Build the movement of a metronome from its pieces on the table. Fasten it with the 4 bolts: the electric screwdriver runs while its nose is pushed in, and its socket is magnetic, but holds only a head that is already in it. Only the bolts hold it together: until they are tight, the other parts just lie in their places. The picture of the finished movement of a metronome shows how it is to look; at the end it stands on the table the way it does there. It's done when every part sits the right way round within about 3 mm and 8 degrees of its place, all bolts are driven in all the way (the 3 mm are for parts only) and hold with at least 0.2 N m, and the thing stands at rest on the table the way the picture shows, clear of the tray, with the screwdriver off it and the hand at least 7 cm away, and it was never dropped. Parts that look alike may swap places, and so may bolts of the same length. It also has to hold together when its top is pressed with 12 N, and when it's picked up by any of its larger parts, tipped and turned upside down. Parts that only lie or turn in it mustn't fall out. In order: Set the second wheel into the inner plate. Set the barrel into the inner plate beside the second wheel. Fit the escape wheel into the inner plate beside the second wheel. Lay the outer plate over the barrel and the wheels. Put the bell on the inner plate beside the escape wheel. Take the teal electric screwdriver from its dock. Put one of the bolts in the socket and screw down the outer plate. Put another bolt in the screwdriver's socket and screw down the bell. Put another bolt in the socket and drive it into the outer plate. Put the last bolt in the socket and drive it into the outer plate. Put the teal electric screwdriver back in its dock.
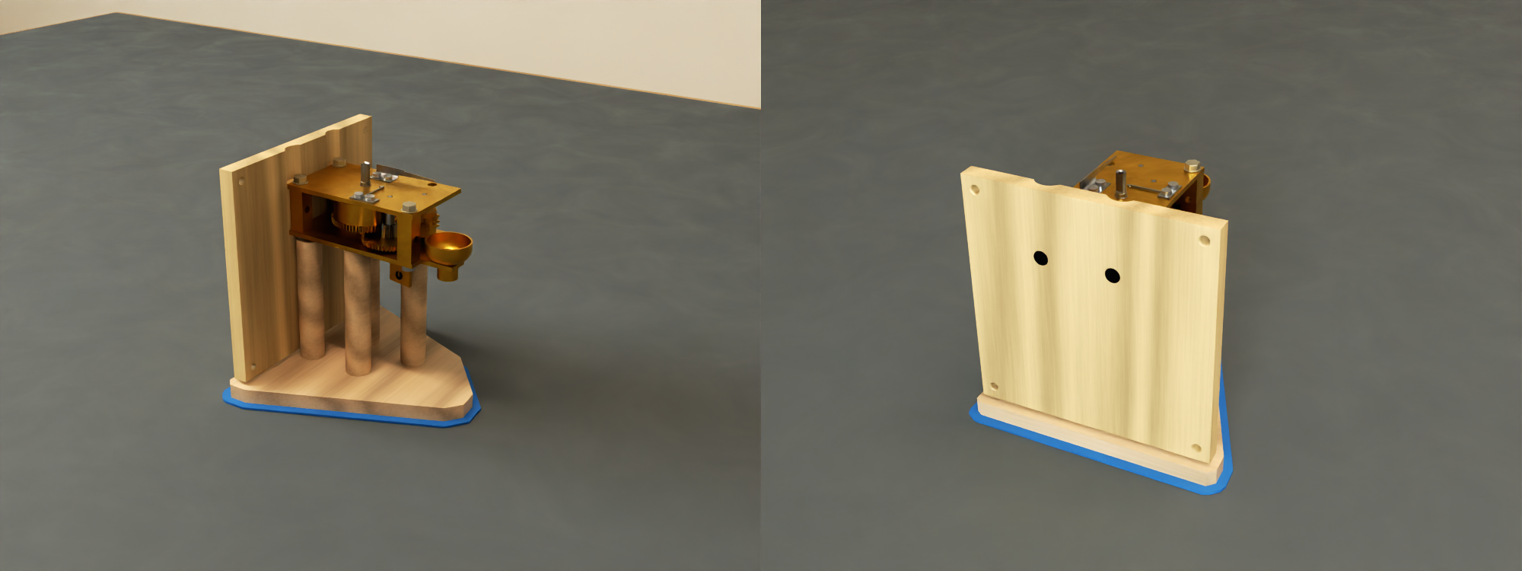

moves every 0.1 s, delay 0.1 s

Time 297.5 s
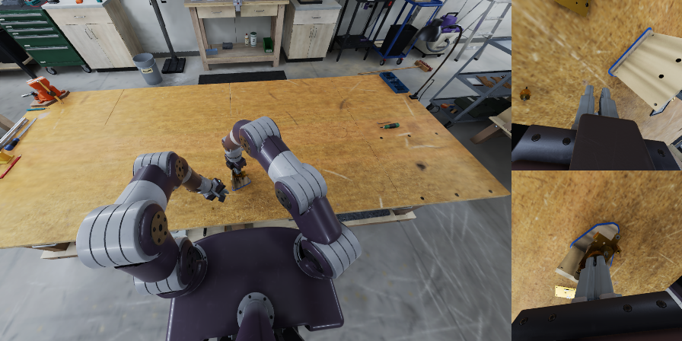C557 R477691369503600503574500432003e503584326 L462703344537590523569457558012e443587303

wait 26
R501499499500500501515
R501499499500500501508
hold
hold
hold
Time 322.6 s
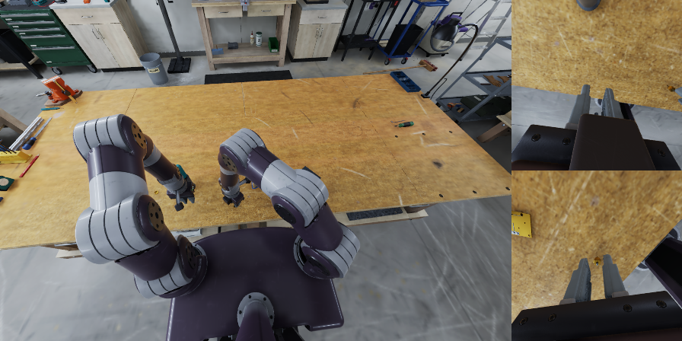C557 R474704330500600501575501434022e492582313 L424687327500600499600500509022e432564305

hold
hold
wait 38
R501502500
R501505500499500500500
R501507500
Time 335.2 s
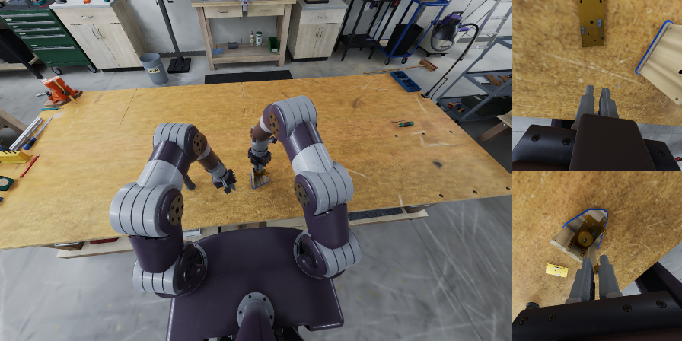C557 R506680366499600495581498442013e520568325 L473698348525597499594476526012e454578317

R519519523 L538505515496493493500
R510519514501499500500 L525503510497495495500
R504515507 L513502506499497497500
R501510501 L505501502
R500505499
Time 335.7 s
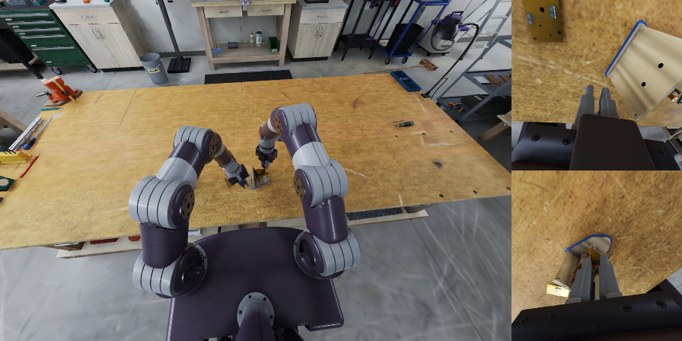C557 R513688375499600495582498443013e525578333 L487701353532595496589471536012e461585321

R500502499 L500499499
hold
hold
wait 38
R500500499500500499500
R500502499
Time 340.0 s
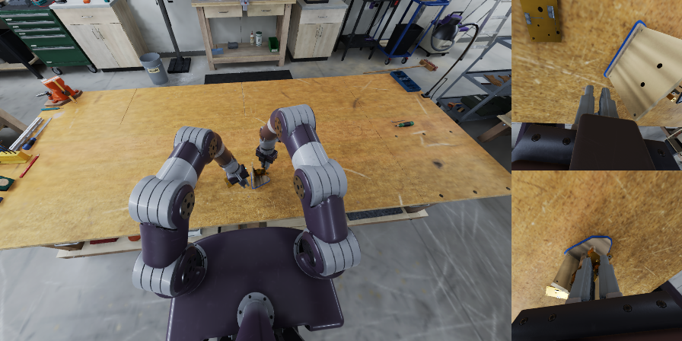C557 R513690375499600495582498443013e525579333 L487701354533594496589471536012e462586322

R500504499500500498500
R500504499
R500503499
R500502499
R500502499
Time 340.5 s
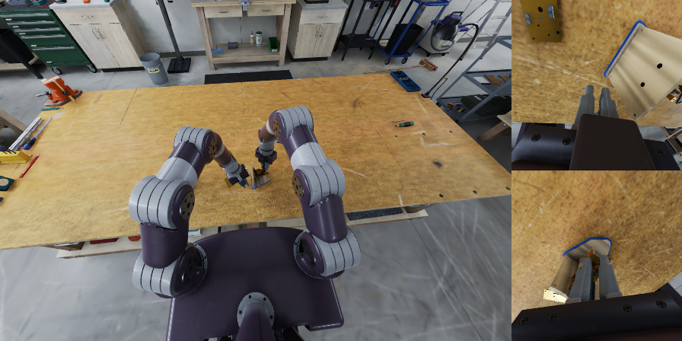C557 R513692375501600495582496443013e524581334 L487701354533594496589471536012e462586322

R500502499
hold
R500501498
R500501498
R500501498
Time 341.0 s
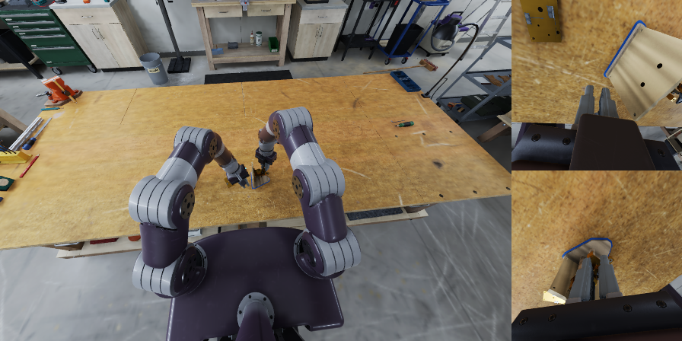C557 R513693375501600495582496443013e524582334 L487701354533594496589471536012e462586322

R500501499
R500501499
R500501499
R500501499
R500501499
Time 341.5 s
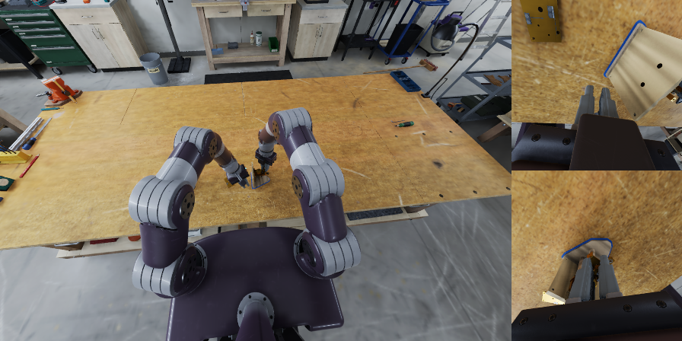C557 R513694374501600495582496443013e524583334 L487701354533594496589471536012e462586322

R500501499
hold
R500500499
R500500499
R500501499
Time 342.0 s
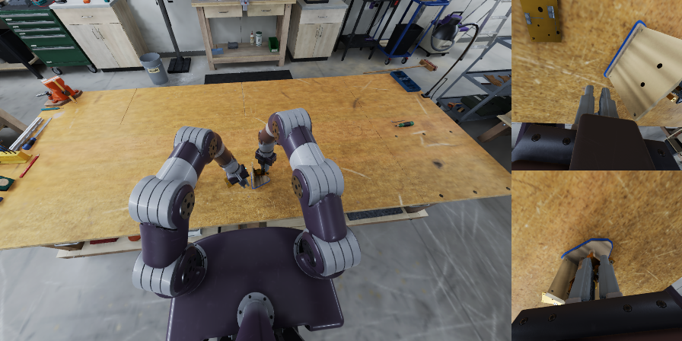C557 R513695374501600495582496443013e524583335 L487701354533594496589471536012e462586322

R500501499
R500499499
hold
hold
hold
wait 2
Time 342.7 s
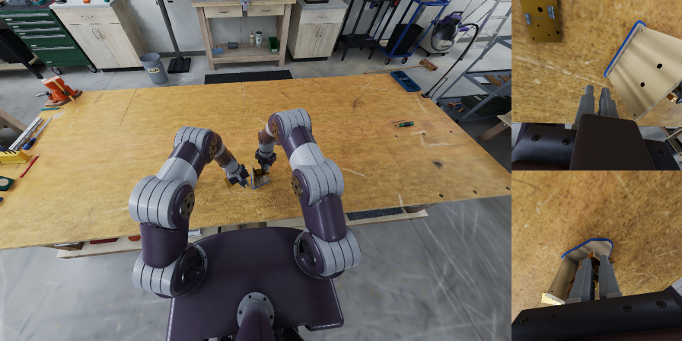C557 R513695374501600495582496443013e524583335 L487701354533594496589471536012e462586322

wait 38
R500500500
hold
R500501499
hold
hold
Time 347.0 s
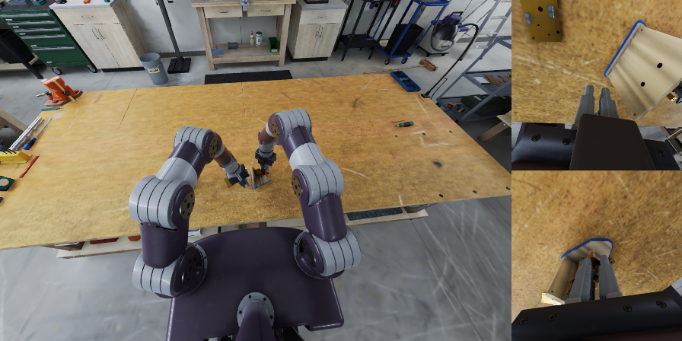C557 R513695375501600495582496443013e524584335 L487701354533594496589471536012e462586322

R500500499
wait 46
R500501499
hold
R500500499
hold
hold
hold
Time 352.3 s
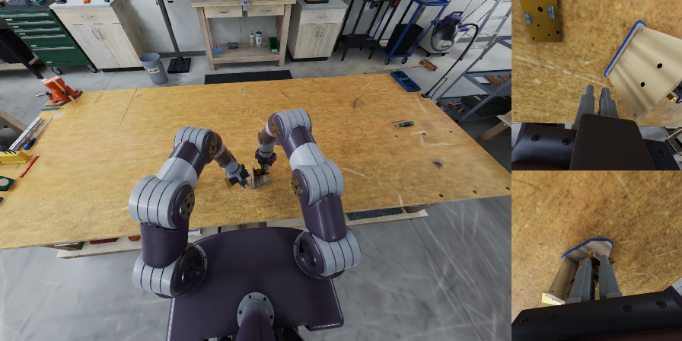C557 R513695375501600495582496443013e524583335 L487701354533594496589471536012e462586322

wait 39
R500501499
hold
hold
hold
hold
hold
hold
hold
hold
hold
hold
hold
hold
hold
hold
hold
hold
hold
hold
hold
hold
hold
hold
hold
hold
hold
hold
hold
hold
hold
hold
hold
hold
hold
hold
hold
hold
hold
hold
R500500499
R500499499
R500497499
R500496499
R500495499
R500495499
R500494500
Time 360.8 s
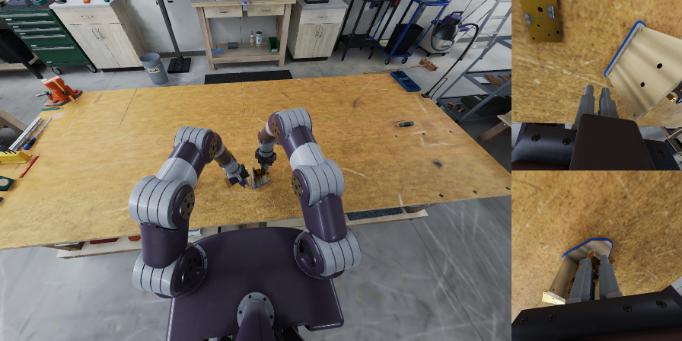C557 R513694375501600495582496443013e524583334 L487701354533594496589471536012e462586322

R500492500
R500490500
R500490499
R500489499
R500489499
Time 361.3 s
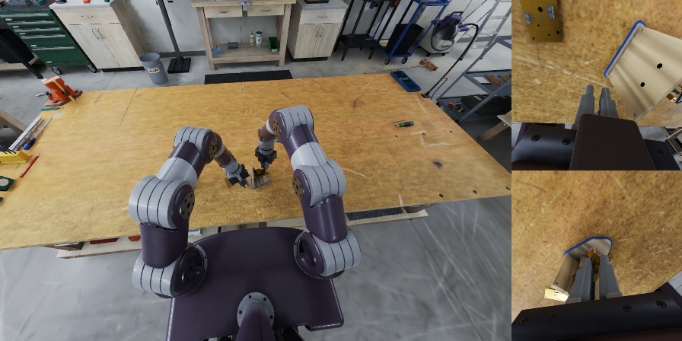C557 R513690375501600495582496443013e524580333 L487701354533594496589471536012e462586322

R500491499
hold
hold
hold
hold
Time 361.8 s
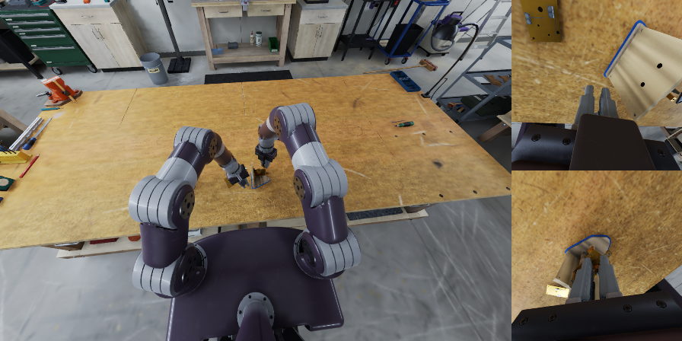C557 R513687375501600495582496443013e524578332 L487701354533594496589471536012e462586322

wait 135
R500497499
R500494499
R500490498500503500500
R501487496500507501500
R502485493500514502500
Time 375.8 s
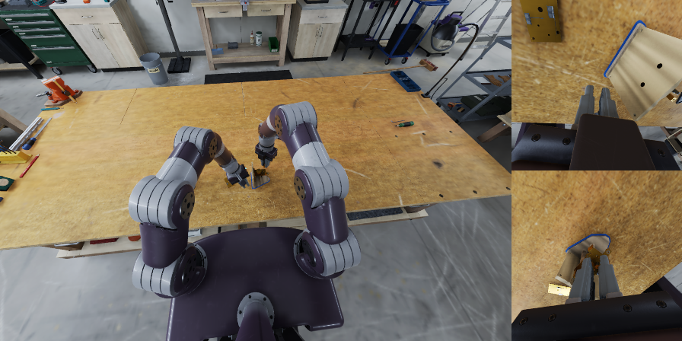C557 R513684374501600495580496441013e525576332 L487701354533594496589471536012e462586322

R504486490501523502500
R507490487501532503500
R509494484500538504500
R509498482499542505500
R509500481499543506500
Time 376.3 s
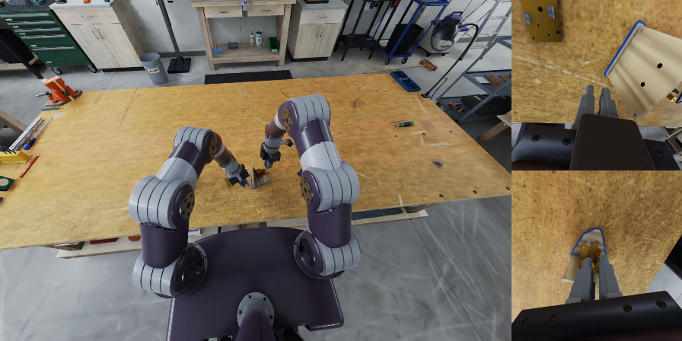C557 R516679369493600498540501408013e528568327 L487701354533594496589471536012e462586322

R509503481498542506500 L499497499
R510505480497542506500e513498492 L499494499
R509507481496542507500 L499487500499497501500
R508508482496542508500 L500479503498493503505
R506509485495541508500 L504468506496485506500
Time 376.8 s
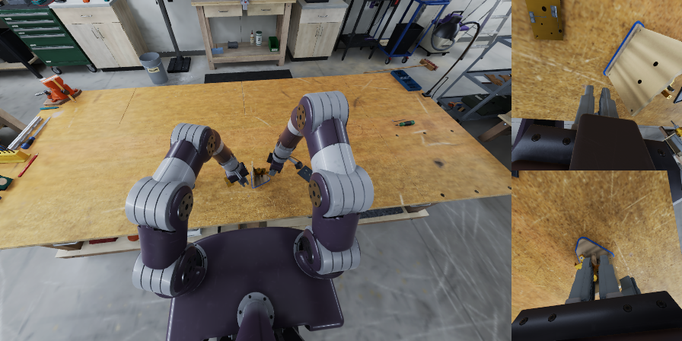C557 R520680359482598504465497406013e535563323 L487695354532595496588472539012e461582321

R505513486493542508500 L507461508493478508497
R504515489493541509500 L512459512492471510500
R502517490492541509500 L517461518493466512500
R502518491491540510500 L523470522495465513500
R502518492491540510500 L527480525496466513500
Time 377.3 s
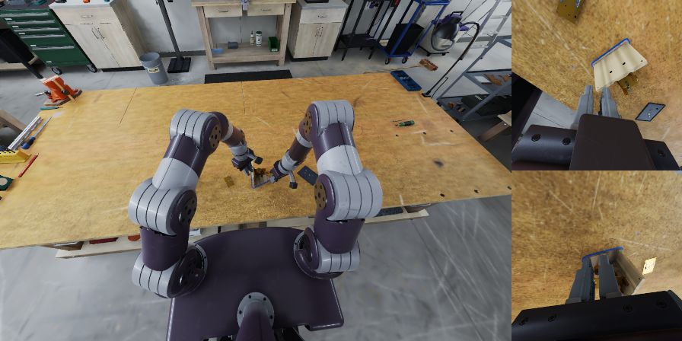C557 R522689353472596509412478457013e540568322 L493677361517599498563491577014e467570317

R502518493490540511500 L526492525498469511500
R502518493490538511500 L522503521499475509500
R502517493490535510500 L515512514500483505500
R501515493491530509500 L509519507501490503500
R501511495493522507500 L504521501
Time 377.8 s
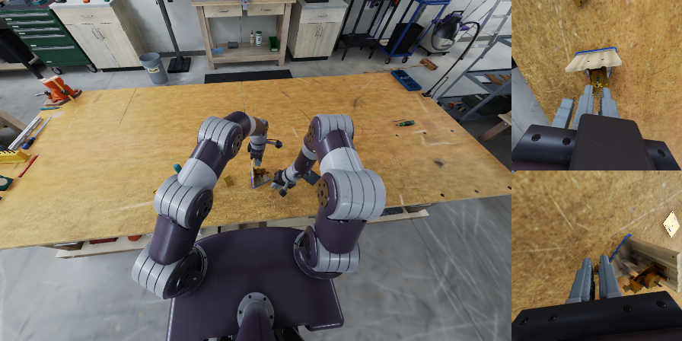C557 R523698349462591514412460526013e544578323 L504677371501600498525502597014e478578320

R501506496495514504500 L500520498
R501502498498507502500 L499514498
L498509499
R499499499500501500500
R499499499 L499501499
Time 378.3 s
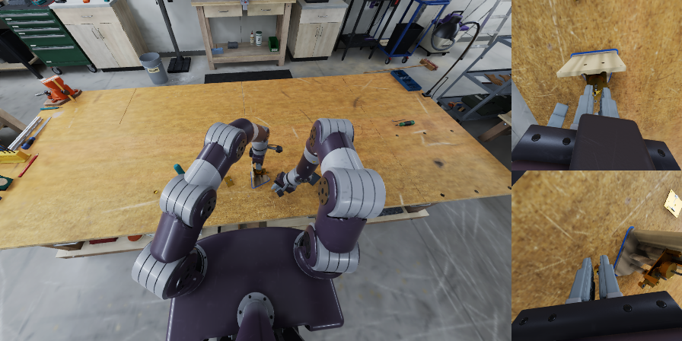C557 R524701349460590516421457544013e546581324 L504685371500600499523501597014e480585322

hold
hold
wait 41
L499500498501498500500
L499502498501496501500
L499504498
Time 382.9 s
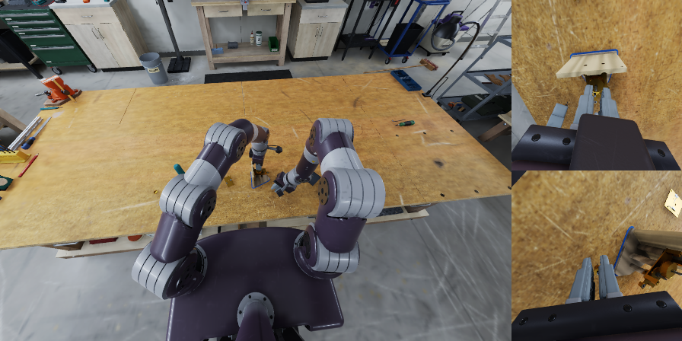C557 R524701349460590516421457544013e546581324 L504685371500600500521500598014e480585322

L500507498
L499507499
L498507499
L498506499
L499504499
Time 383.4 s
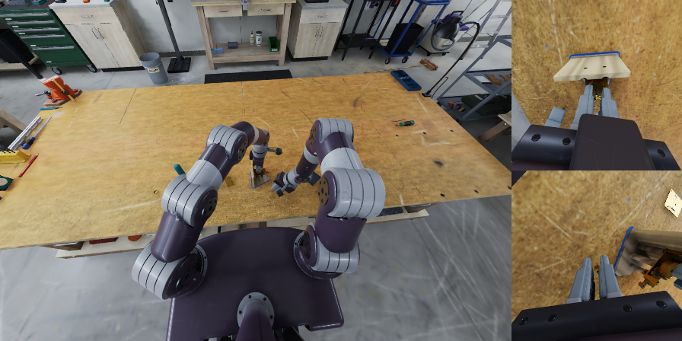C557 R524701349460590516421457544013e546581324 L504689371499600499520501598014e481587323

hold
L499500499
L499500499501500500486
hold
hold
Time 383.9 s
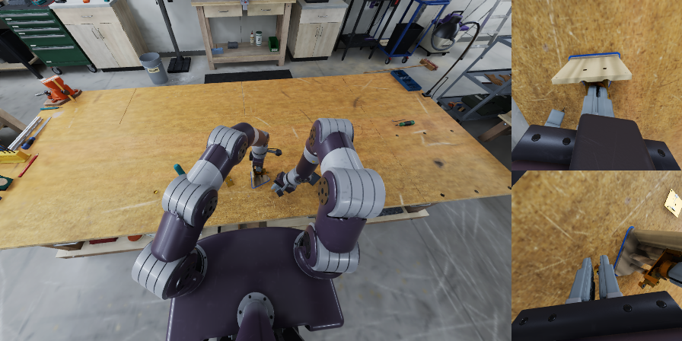C557 R524701349460590516421457544013e546581324 L504690371499600500520500598004e481588323

hold
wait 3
L500498499
L500497500
L500496500
L500496500
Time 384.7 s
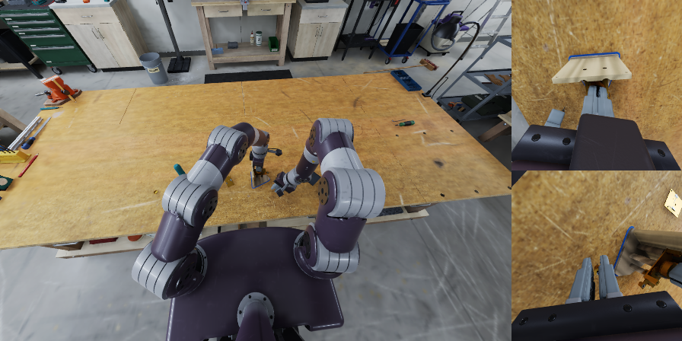C557 R524701349460590516421457544013e546581324 L504690371499600500520500598004e481588323

L500495499
L499494498
L499494498
L499493498
L499493499
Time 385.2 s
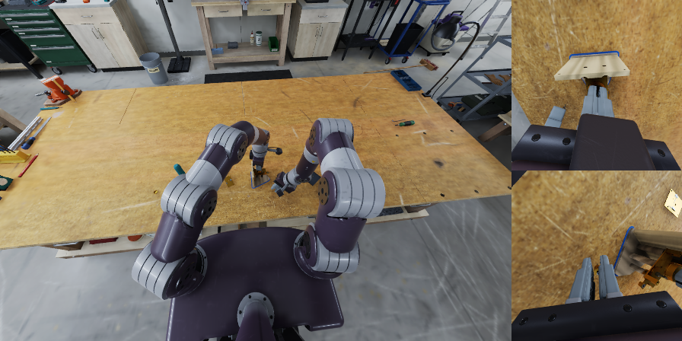C557 R524701349460590516421457544013e546581324 L504688371499600500520500598004e481586322

L499493500
hold
hold
L499499499
hold
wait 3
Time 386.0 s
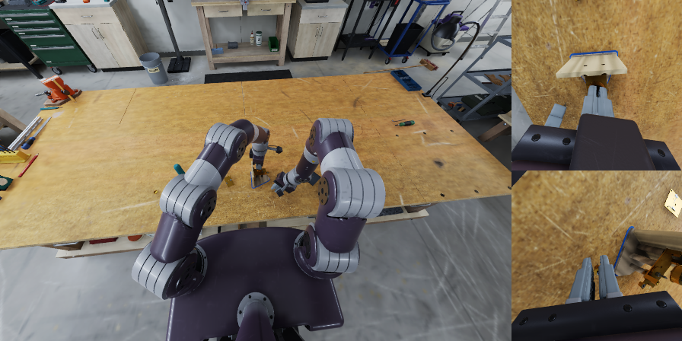C557 R524701349460590516421457544013e546581324 L504686371499600500520500598004e481585322

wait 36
L499499499499499498500
L497500499499499495500
L496501499499499494500
L497502499498499493500
L497503499498499493500
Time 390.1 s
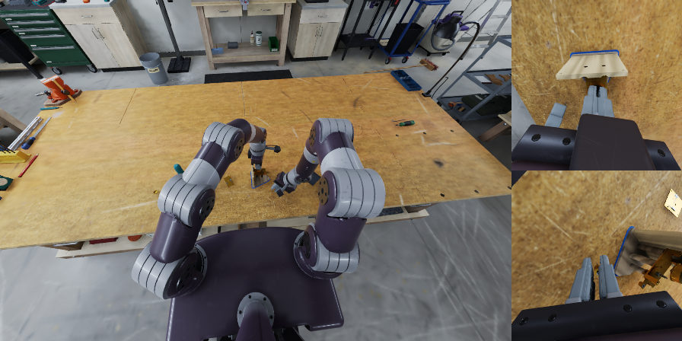C557 R524701349460590516421457544013e546581324 L504686371504600499519500598004e479584323

L497503499498499494500
L497502499499499495500
L498502499
L499502499500500498500
L500502499
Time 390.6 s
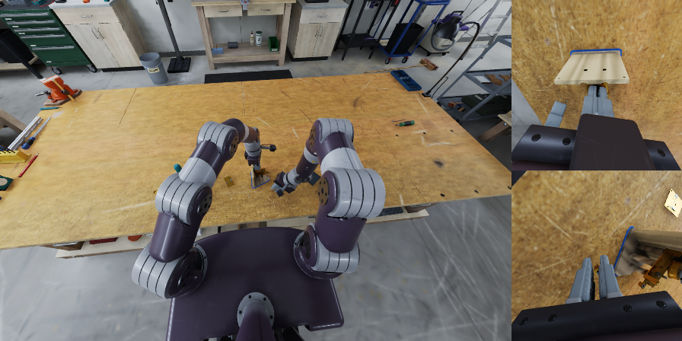C557 R524701349460590516421457544013e546581324 L503688371514599496517501599004e475585324

L501501499
L501501498
L501500498
L500500498
L500500499
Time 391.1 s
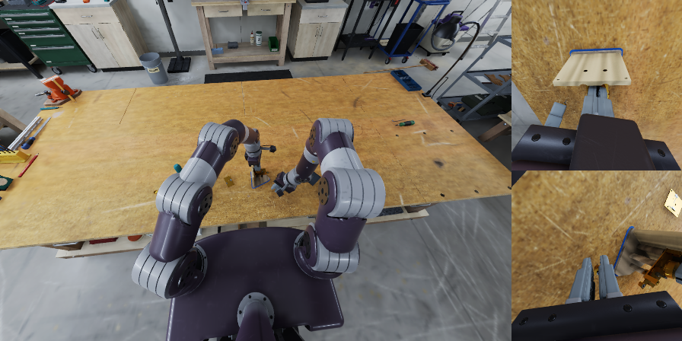C557 R524701349460590516421457544013e546581324 L503689371514599496517501598004e475586325

L499501499
L499501499
L499501499
hold
L500500499
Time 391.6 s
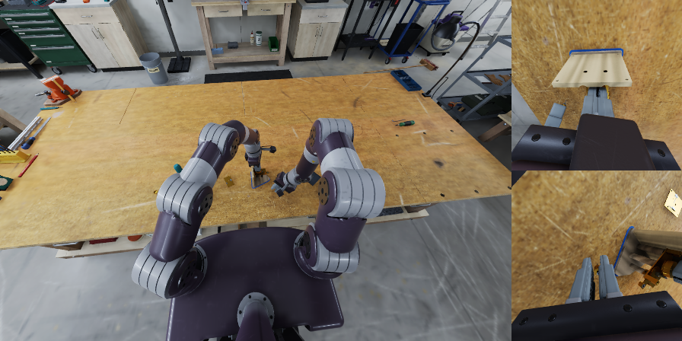C557 R524701349460590516421457544013e546581324 L503690371514599496517501598004e476587325

L500500499
hold
hold
L499500499
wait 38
L500500499500500501500
L500500499501501503500
L501500499502501505500
L501500499502501506500
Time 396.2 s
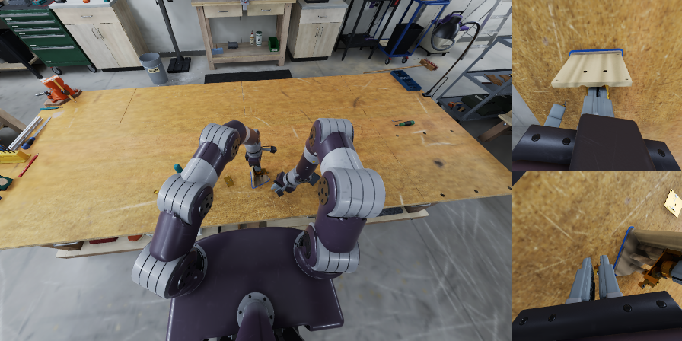C557 R524701349460590516421457544013e546581324 L503690371513599496518501598004e476587325

L501500498502500507500
L501500499502500507500
L501500499502500506500
hold
L500499499501500501500
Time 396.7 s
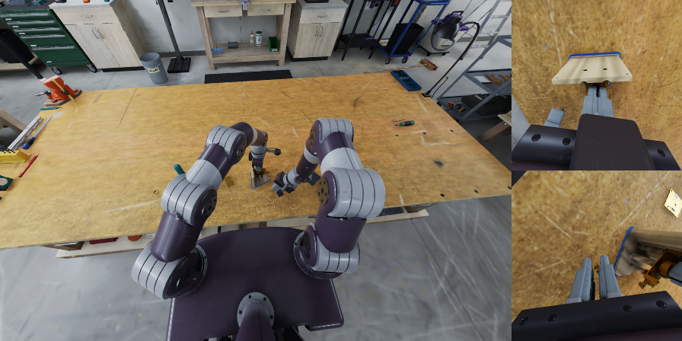C557 R524701349460590516421457544013e546581324 L504690371501600500518500598004e481588323

hold
hold
hold
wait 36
L499499499500500500514
L499499499500500500507
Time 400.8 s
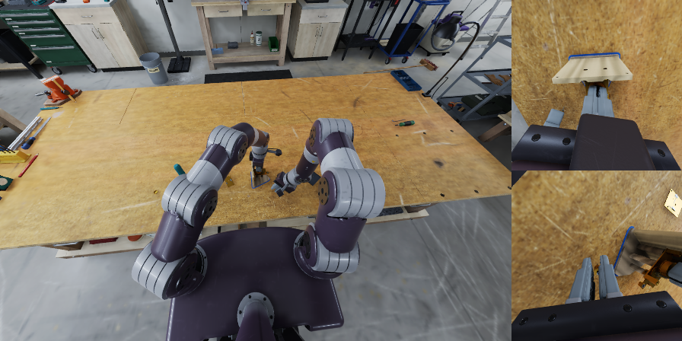C557 R524701349460590516421457544013e546581324 L504690371499600500518500598006e481588323

hold
hold
hold
L499498499
L500496499
L500493499
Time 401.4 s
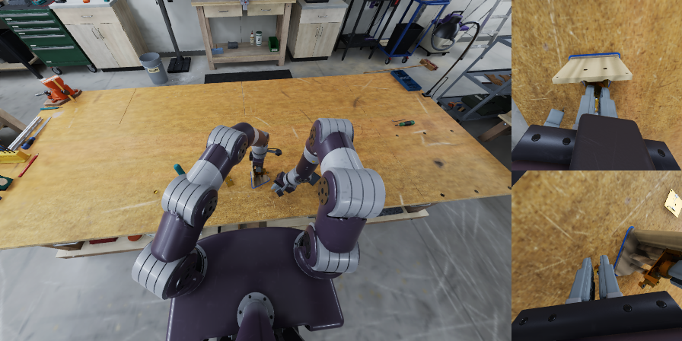C557 R524701349460590516421457544013e546581324 L504690371499600500518500598011e481588323

L498490499
L493487499
L491487500
L493492500
hold
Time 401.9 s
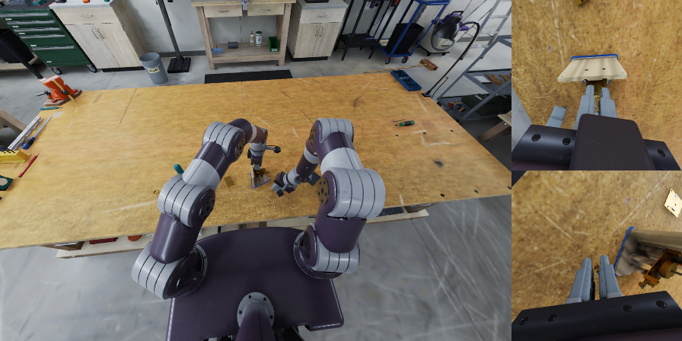C557 R524701349460590516421457544013e546581324 L502685371500600500518500598011e480584322

hold
hold
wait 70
R500497499 L499498499
R500495499 L499496499
R500491499501497499500 L498493497500502500500
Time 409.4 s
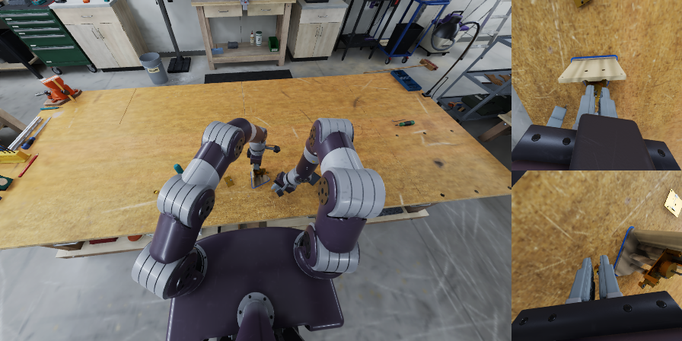C557 R524701349460590516421457544013e546581324 L502685371499600500518500598011e479583322

R500486499503493498500 L496490494501506500505
R499483501505485495500 L492489488502512501500
R497481504508477492500 L489490481502518502497
R496481506510469490500 L485495473503526502500
R496482507511463489500 L481501466504532503500
